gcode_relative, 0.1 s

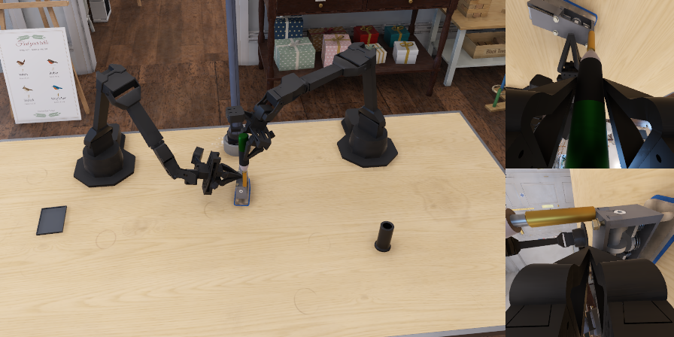R 253 -15 89, -13 96 -26, 2 -26 -97, 0. L 295 0 206, 7 -45 -89, 99 15 -1, 30. Camera 1480 -94 1152, -76 8 -64, 10 99 0

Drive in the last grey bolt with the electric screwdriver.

T2 G91 G1 X-0.2 Y-0.1 Z1.6 A0.0 B0.0 C0.0 S25.6
